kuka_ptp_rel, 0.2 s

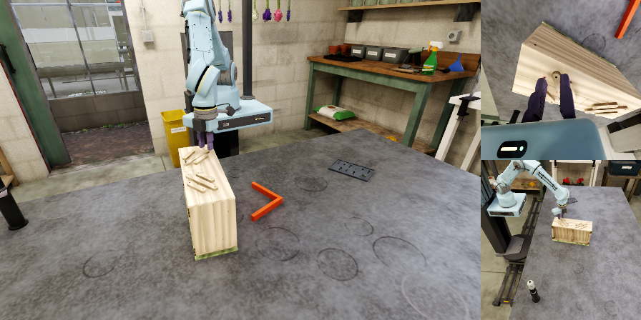R joints 35 46 15 84 -30 61 25, 593 -257 195, 1 0 -100, 84 55 1, 22. Torso joints 549. Base. Camera 1268 -449 521, -81 35 -48, 41 91 -2

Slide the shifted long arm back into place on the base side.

PTP_REL {A1 -0.08, A2 0.47, A3 -0.17, A4 0.62, A5 0.22, A6 -1.31, A7 0.59}
